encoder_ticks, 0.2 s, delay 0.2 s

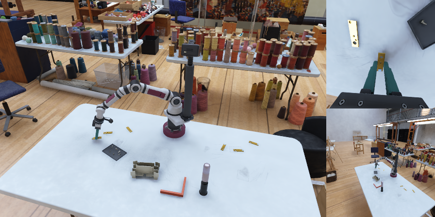R joints 17 59 69 -14 44 -3, 547 -176 38, 24 -11 -97, 39 92 0, 18. Camera 774 1251 1174, -40 -73 -55, -88 48 0
2242,2716,2831,1889,2544,2009,18

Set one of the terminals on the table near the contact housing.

2203,2590,3025,2011,2516,1680,10
